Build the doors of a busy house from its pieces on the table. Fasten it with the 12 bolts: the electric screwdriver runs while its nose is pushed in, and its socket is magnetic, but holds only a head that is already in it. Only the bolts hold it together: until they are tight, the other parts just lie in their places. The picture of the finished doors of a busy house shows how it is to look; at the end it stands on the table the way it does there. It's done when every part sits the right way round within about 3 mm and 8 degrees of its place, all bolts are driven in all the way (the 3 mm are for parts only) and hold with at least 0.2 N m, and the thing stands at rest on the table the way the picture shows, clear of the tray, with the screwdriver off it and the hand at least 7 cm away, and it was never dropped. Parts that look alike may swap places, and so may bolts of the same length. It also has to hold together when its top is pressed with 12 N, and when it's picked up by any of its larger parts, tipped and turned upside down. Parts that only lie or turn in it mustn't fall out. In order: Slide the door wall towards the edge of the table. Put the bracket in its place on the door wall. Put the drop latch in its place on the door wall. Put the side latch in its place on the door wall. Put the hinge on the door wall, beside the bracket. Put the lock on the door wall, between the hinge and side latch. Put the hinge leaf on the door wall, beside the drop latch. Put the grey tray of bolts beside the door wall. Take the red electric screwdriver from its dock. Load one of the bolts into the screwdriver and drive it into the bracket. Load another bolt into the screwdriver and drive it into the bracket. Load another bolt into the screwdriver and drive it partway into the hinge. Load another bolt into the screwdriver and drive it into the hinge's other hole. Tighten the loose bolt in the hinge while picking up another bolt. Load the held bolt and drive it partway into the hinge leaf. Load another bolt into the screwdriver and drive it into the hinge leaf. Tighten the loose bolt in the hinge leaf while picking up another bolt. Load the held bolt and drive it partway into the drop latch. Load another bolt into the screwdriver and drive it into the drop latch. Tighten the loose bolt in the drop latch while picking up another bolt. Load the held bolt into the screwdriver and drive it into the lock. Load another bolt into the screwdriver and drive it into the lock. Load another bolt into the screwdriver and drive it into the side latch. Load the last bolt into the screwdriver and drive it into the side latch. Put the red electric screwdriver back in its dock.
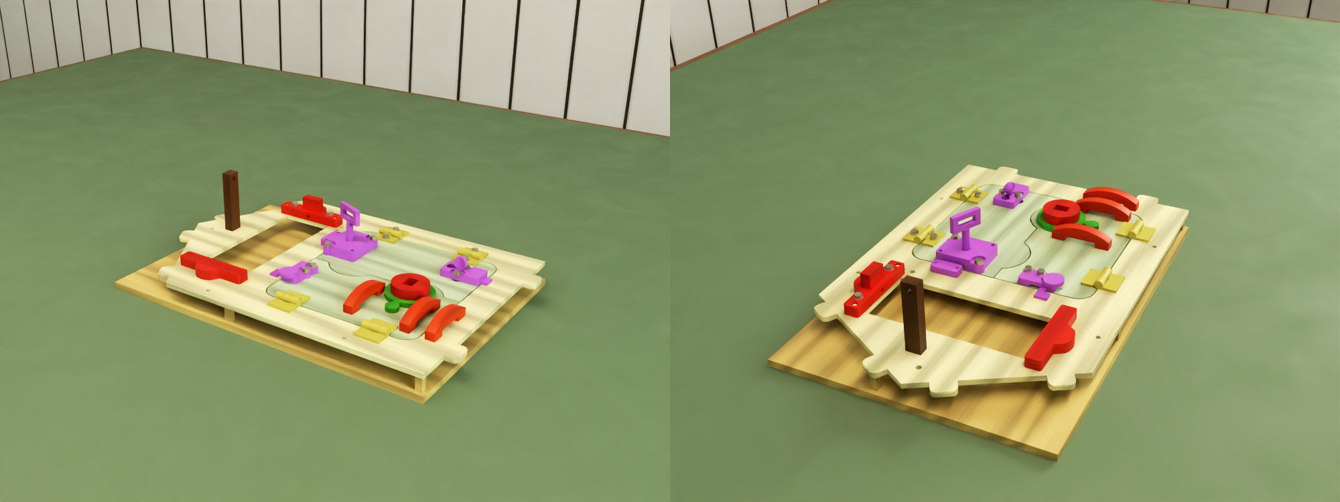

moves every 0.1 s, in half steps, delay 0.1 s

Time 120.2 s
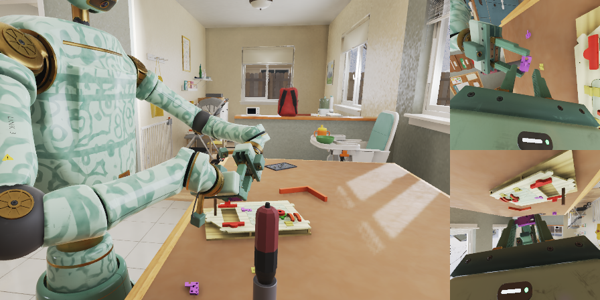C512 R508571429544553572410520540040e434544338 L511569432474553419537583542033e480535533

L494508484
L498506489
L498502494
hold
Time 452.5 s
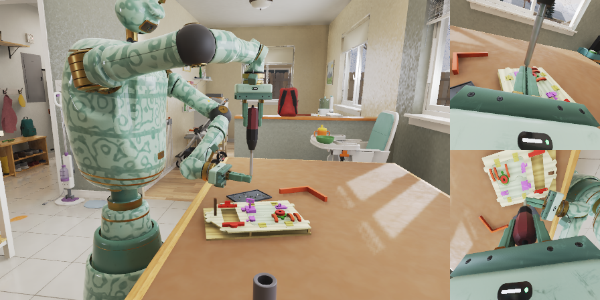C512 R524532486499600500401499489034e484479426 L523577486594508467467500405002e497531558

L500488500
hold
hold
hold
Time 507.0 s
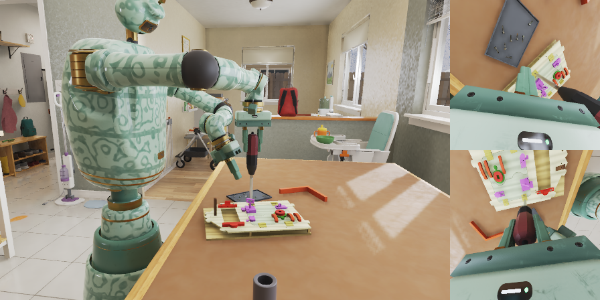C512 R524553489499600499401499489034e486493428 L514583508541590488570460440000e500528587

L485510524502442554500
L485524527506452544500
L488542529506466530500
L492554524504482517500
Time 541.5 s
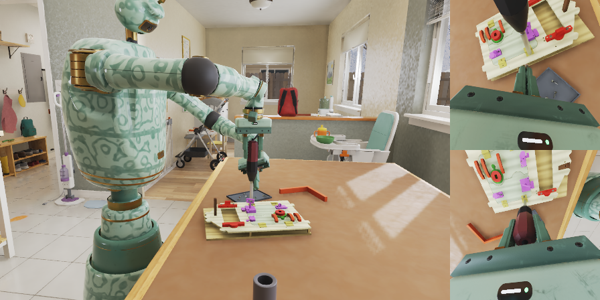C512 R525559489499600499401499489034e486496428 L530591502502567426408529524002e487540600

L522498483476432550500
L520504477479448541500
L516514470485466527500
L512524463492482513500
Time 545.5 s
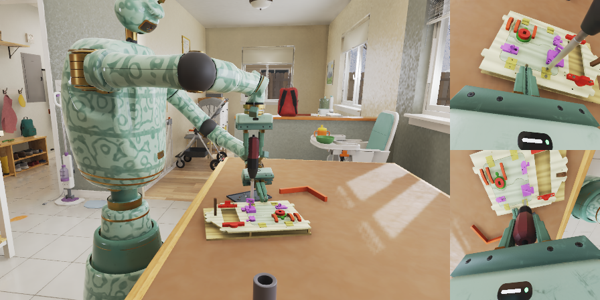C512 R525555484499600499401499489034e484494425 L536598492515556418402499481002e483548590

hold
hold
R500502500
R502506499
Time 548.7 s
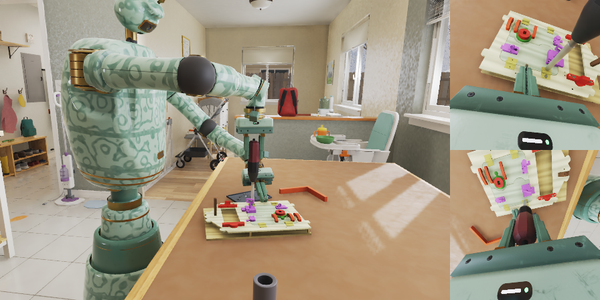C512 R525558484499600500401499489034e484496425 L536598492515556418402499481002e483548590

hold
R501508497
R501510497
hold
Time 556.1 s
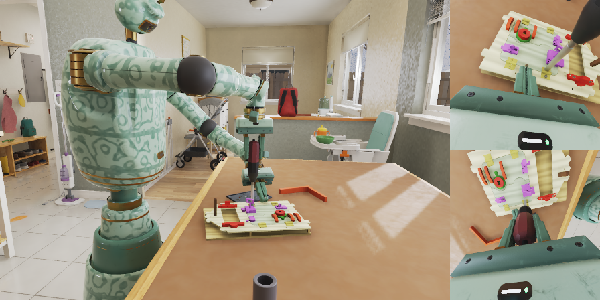C512 R525558484499600500401499489034e484496425 L536598492515556418402499481002e483548590

R501438497
R501418502 L497508502
R501404504 L497502502
R500408507 L494490506
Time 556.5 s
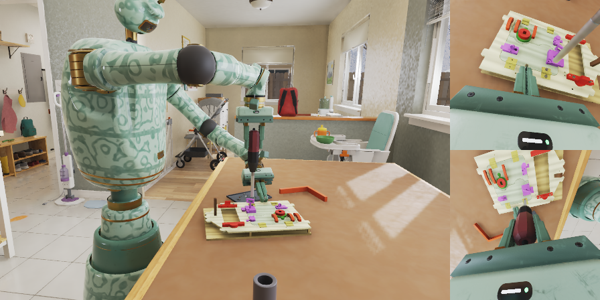C512 R525545484499600499401499489034e484485425 L536598492515556419402499481002e483548590

R495426511 L493474512
R493454512 L493460522
R496482508500498500500 L495456532
R498498504 L495462532
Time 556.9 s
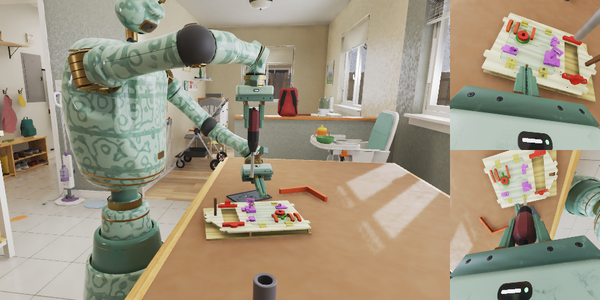C512 R524532486499600499401499489034e484479426 L535593495515557419402499481002e484545597

L495472525
L491478511501504497500
L487478502504506492500
L484480494511516481500
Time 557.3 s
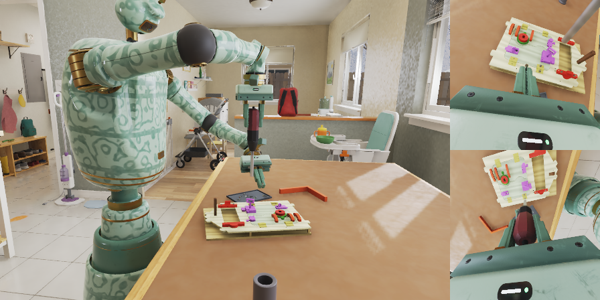C512 R524532486499600499401499488034e484479426 L534587499515557419402500482002e484543601

L483484492520528462500
L484490494528542445500
R498496501 L483498497534552436500
L486500497536558432500
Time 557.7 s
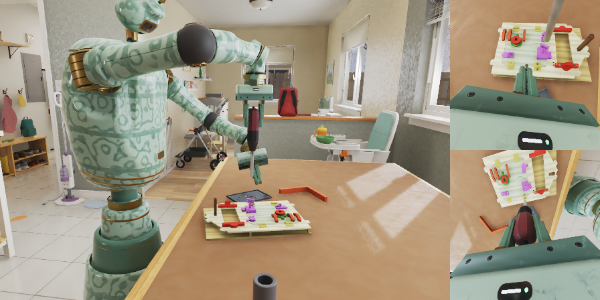C512 R524532486499600499401499488034e484479426 L530584498516565426405531508002e487539601

L486502497539560433500
L488502496539562433500
L488502496540564434500
L489502498541564436500e525474483
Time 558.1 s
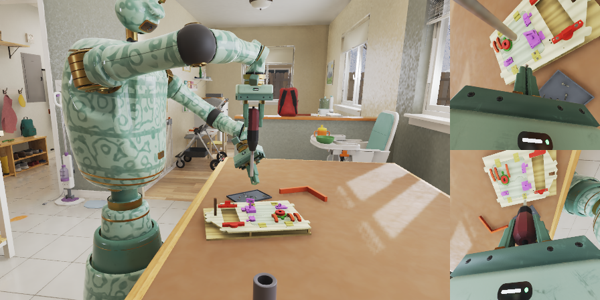C512 R524532486499600499401499488034e484479426 L528585498519574436437560550002e490536599

L489502498541564436500
L489502498543564438500
L488500496544564439500
L489498495545564441500
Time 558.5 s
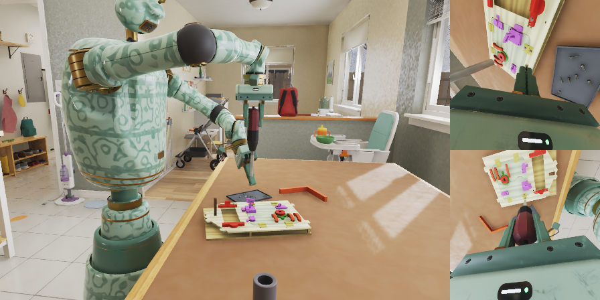C512 R524532486499600499401499488034e484479426 L526585497529580448498555584002e495532596

L489498495546566443500e524470472
L491498497549566443500
L491496497549564443500
L491496497551562444500
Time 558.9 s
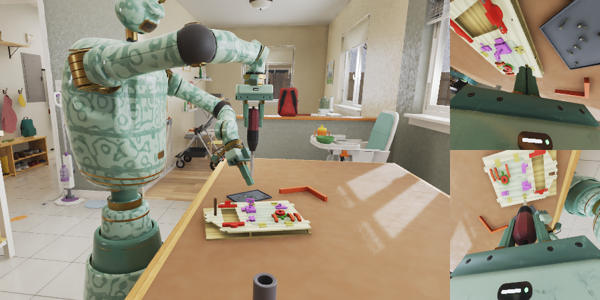C512 R524532486499600499401499488034e484479426 L525585496541581458555515582002e500526590

L489496495553562446500e520472458
L489496495555560446500
L489496495557558445500
L491496494557556445500e513476448
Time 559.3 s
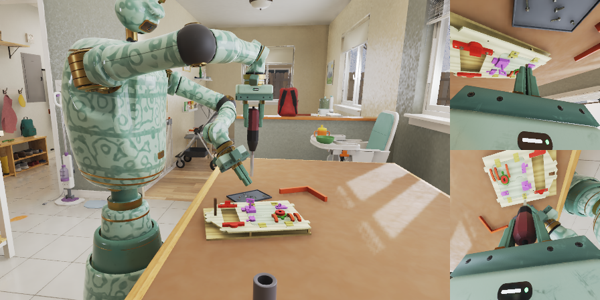C512 R524532486499600499401499488034e484479426 L523584495558574467580455539002e504520580

L490494492560554445500
L490494492563552446500
L488494493563550446500e502482438
L490492492564546445500
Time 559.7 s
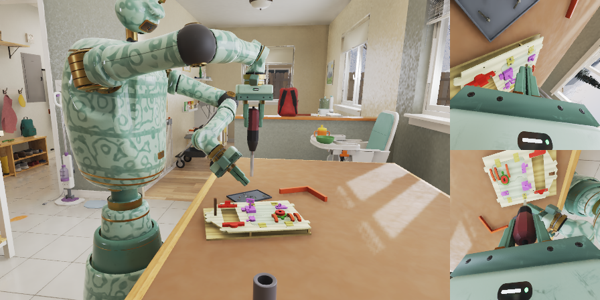C512 R524532486499600499401499488034e484479426 L521583494571564470564424489002e505517571

L490492492566542444500e492504445
L490492492568540443500e484526462
L487492492568536443500e480542477
L488490493568532443500e476548482
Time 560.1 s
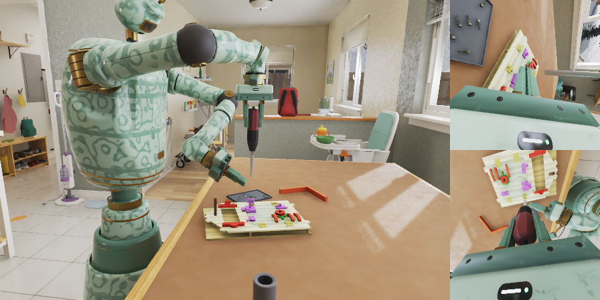C512 R524532486499600499401499488034e484479426 L519582492584546471519425437002e504517560

L487490492569528442500e476550485
L489490491566524441500e474550491
L490490492563518443500e472550495
L502492492553512453500e479534495
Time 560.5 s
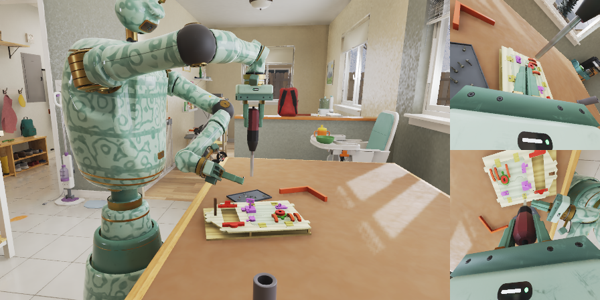C512 R524532486499600499401499488034e484479426 L517580490592523469478465409002e499527557

L514494488537508466500e489516491
L521498488521506481500
L521500491e499500498
L514500496502500499500
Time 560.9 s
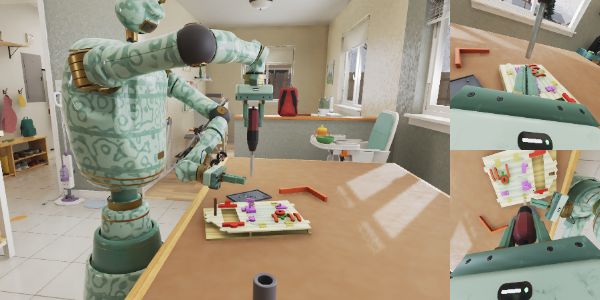C512 R524532486499600499401499488034e484479426 L519579488594507467467499406002e496531555

L504502499
hold
hold
L500498500
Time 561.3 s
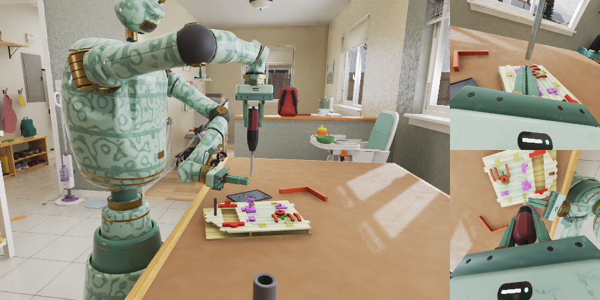C512 R524532486499600499401499488034e484479426 L521580487594507467467500406002e496531556

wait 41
L502500499
L508500497e499504503
L511500495
L511500495e498504504
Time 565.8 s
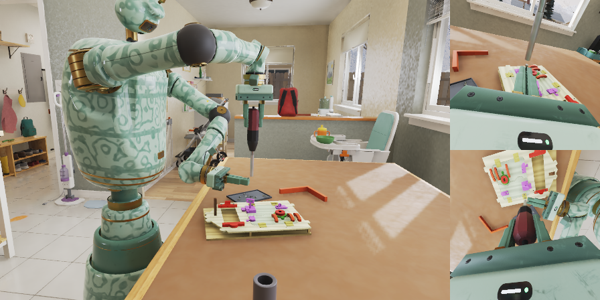C512 R524532486499600499401499488034e484479426 L522580487594507467467500406002e496531556

L507496496
L503494501
L498492501
L498490501
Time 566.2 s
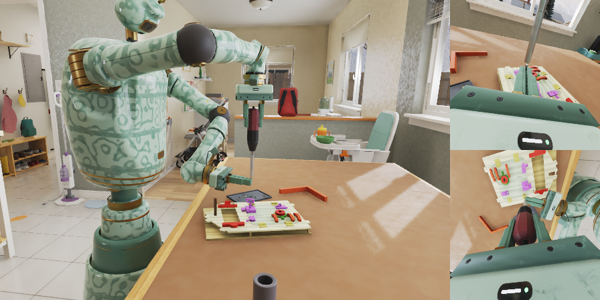C512 R524532486499600499401499488034e484479426 L524579486594507467467500406002e496531556

L498490501
L498490501
L498488501
L498486501
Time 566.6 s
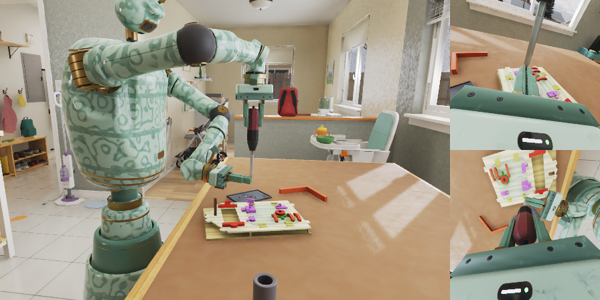C512 R524532486499600499401498488034e484479426 L524578486594508467467500406002e497531557

L499488498
L499488498
L499490498
hold
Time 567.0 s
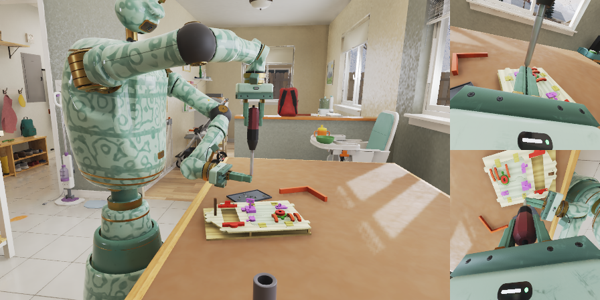C512 R524531486498600499401498488034e484478426 L524577486594508467467500406001e497530558

hold
hold
hold
hold
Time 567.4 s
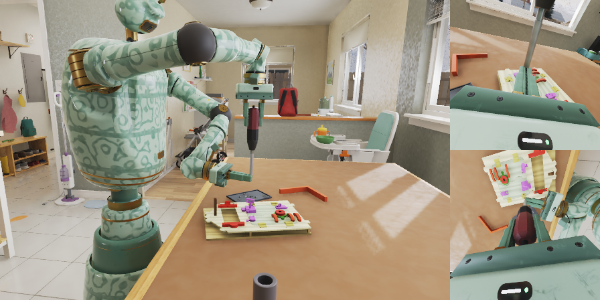C512 R524532486498600499401498488034e484478427 L524576486594508467467500406001e497530558

hold
hold
hold
hold
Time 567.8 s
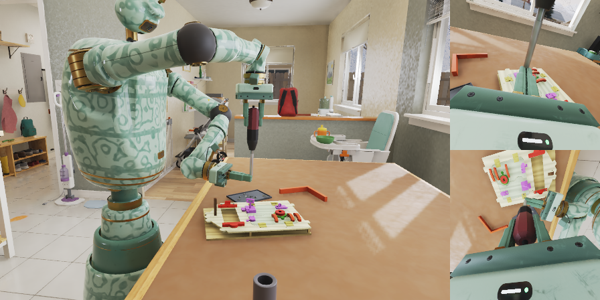C512 R524532486498600499401498488034e484478427 L524576486594508467467500406001e497530558

hold
hold
hold
hold
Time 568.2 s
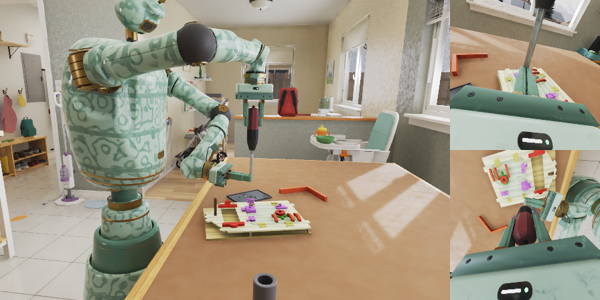C512 R524532486498600499401498488034e484478427 L524576486594508467467500406001e497530558

hold
hold
hold
hold
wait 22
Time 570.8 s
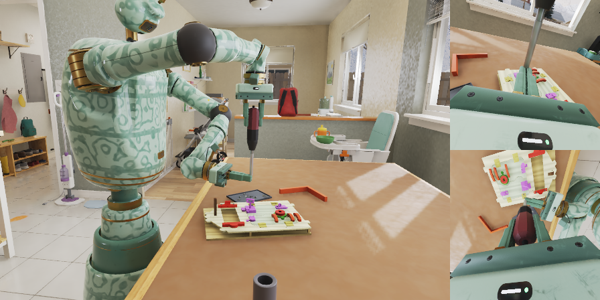C512 R524532486498600499401498488034e484478427 L524576486594508467467500406001e497530558

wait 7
L498496501499500498515
hold
hold
L498502501
hold
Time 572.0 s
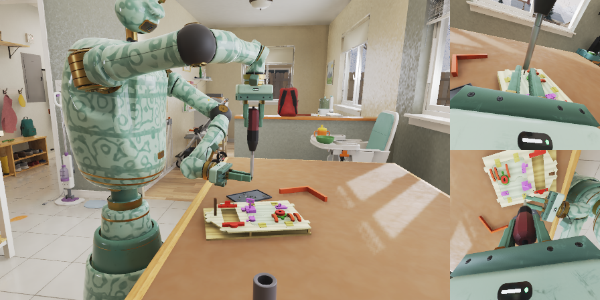C512 R524532486499600499401499488034e484479426 L524576486594507467467500406016e497530558

R498492501 L496500501
R498488501 L494498502
R503482501 L487498509
R510478501 L479496519
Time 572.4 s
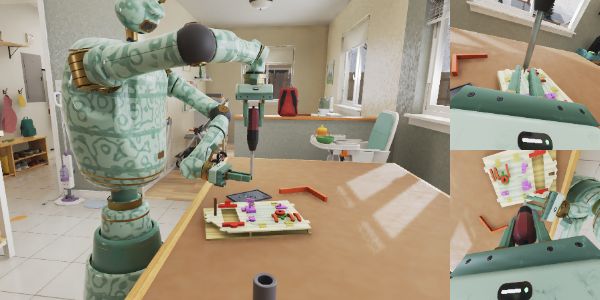C512 R524531486499600499401499488034e484478427 L523576486594507467467500406016e497531558

R532486500499500498500 L477496534497498502500
R553502500 L485498549493492507500
R568524500499502498500 L498504554480482516500
R573542501 L512506550466470528500e487528542
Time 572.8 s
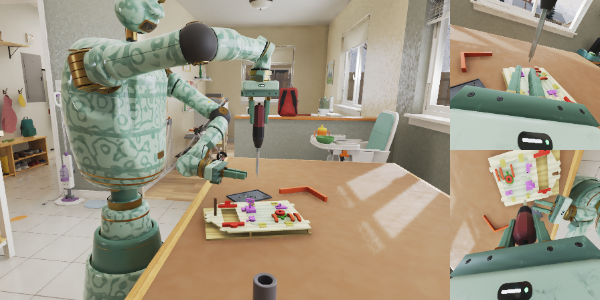C512 R532530486499600499401499488034e486480432 L519576494595510470471495405016e496534567

R562558502 L518508541454460536500
R540566502 L521508532448452537500
R520568501 L522508529444446535500
R507558500 L521508527442442532500e458546502
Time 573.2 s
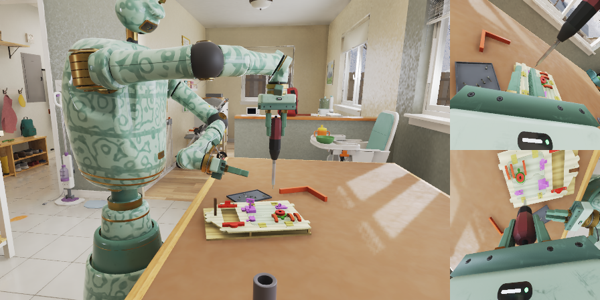C512 R543541487499600498401499489034e489487439 L523577501596525490499464407016e493540572

R502544499 L518510527441440527500
R499530498 L517508525442438525503
R497516499 L517508525442436522500
L516506523443434519484e459534472
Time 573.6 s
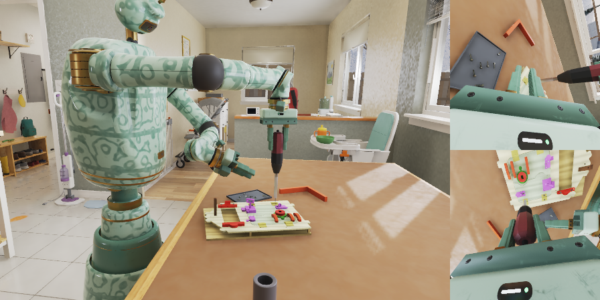C512 R545552486500600498401499489034e489494440 L527579507587547515545435439016e483549571

L514506522443432516500
L513506520444430513500
L511506519446428510500
L511506519448426508500
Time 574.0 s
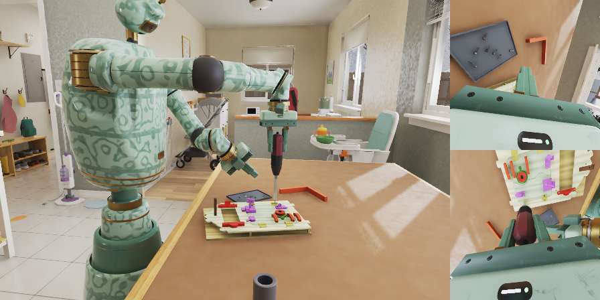C512 R545553487500600498401499489034e489494440 L531581512565569531571430506000e473557562

L511506517451424509500e474502450
L511504517451424509500
L512504514452422508500
L512506514455420508500
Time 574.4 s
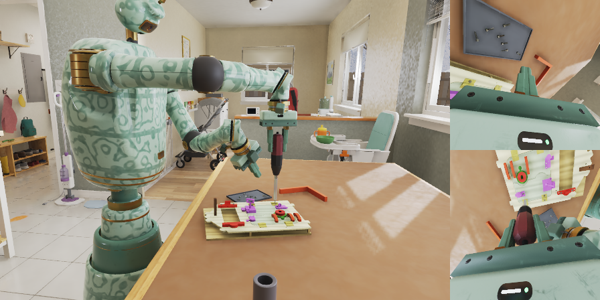C512 R545553486500600498401499489034e489494440 L534582515545583533560445558000e469557554

L512504511458420509500e506480462
L512502511461418510500e520480479
L512502511462418511500e527480489
L514502510462418511500e522480490
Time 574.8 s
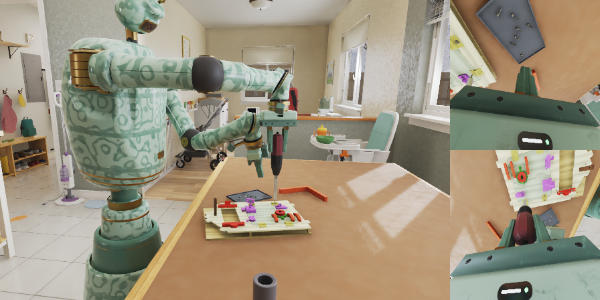C512 R544553486500600498401499489034e489494440 L536584518521595524516473595000e469554546

L515506512465422512500
L515514512470430513500e519486499
L517530510478450510500e525496527
L521546513489470505500
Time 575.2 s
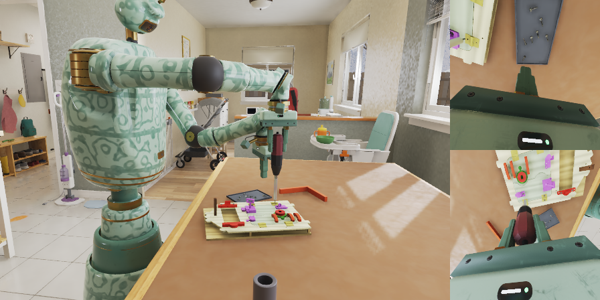C512 R544553487500600498401499489034e489494440 L540587520501600504459497591000e475550546

L515556512494486502500
L507556507
L501546504
L499532503
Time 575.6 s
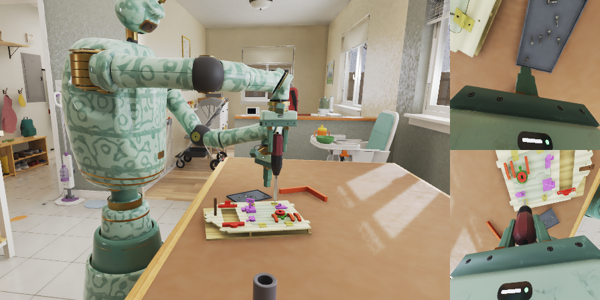C512 R544553487500600498401499489034e489494440 L543597522499600500450500587000e477550551

L500516500
hold
hold
L498498501
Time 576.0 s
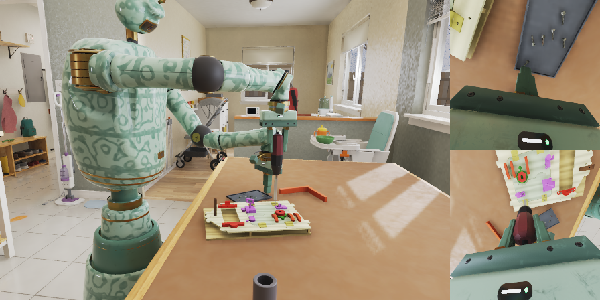C512 R544553487500600498401499489034e489494440 L543601522499600500450500587000e477551553

hold
hold
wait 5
R498498501
R499502503
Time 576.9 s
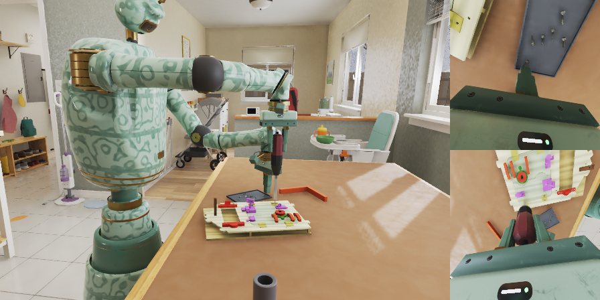C512 R544553487500600498401499489034e489494440 L543601522499600500451500587000e477551553

R499506503
R498508501
R498508501
R498496501
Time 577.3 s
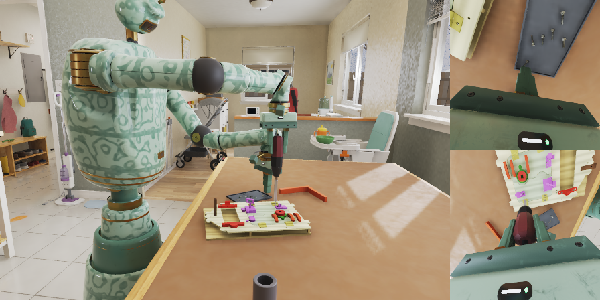C512 R545554487500600498401500489034e489495440 L543601522499600500451500587000e477551553

hold
hold
hold
hold
hold
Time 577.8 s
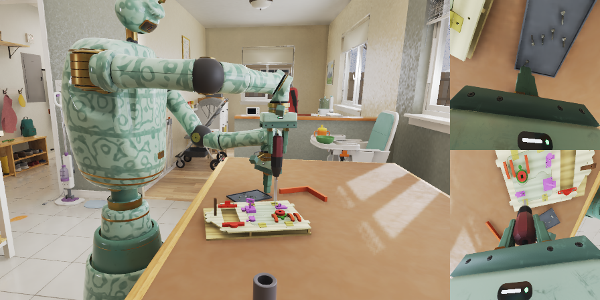C512 R545554487500600498401499489034e489495440 L543601522499600500451500587000e477551553

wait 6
R501498502
R501500502
R499500503
R496498501
R496498501
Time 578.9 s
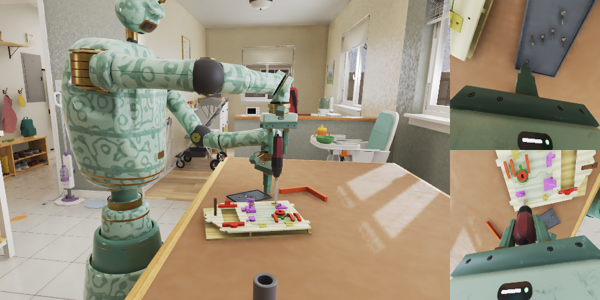C512 R545555487500600498401499489034e489496441 L543601522499600500451500587000e477551553

R496500498
R496500498
R498500497
hold
